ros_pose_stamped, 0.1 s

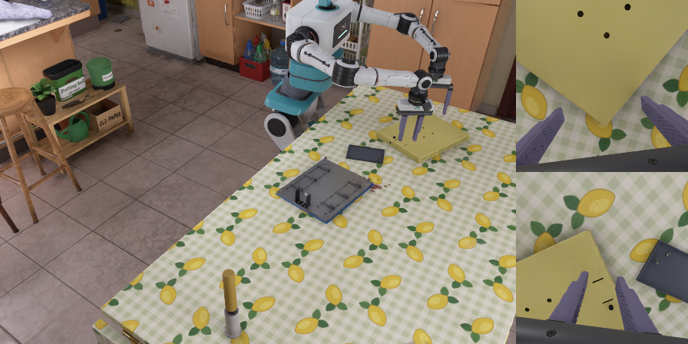R 536 -221 74, -3 2 -100, -87 -48 2, 46. L 552 77 50, 2 -3 -100, -95 -30 -1, 128. Base. Camera 802 -1926 1153, -39 69 -61, 88 48 -2
right_pose: {position: {x: 0.5356, y: -0.2209, z: 0.0742}, orientation: {x: 0.861, y: -0.508, z: -0.019, w: 0.001}}
right_gripper: {position: 0.0460}
left_pose: {position: {x: 0.5520, y: 0.0772, z: 0.0502}, orientation: {x: 0.806, y: -0.591, z: 0.017, w: 0.007}}
left_gripper: {position: 0.1278}
base: {forward: 0.0000, left: 0.0000, turn_left: 0.000}

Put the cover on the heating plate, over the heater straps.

right_pose: {position: {x: 0.5744, y: -0.2294, z: 0.0692}, orientation: {x: 0.819, y: -0.574, z: -0.018, w: -0.009}}
right_gripper: {position: 0.0857}
left_pose: {position: {x: 0.5522, y: 0.0759, z: 0.0272}, orientation: {x: 0.801, y: -0.598, z: 0.019, w: 0.010}}
base: {forward: -0.0001, left: 0.0000, turn_left: 0.000}
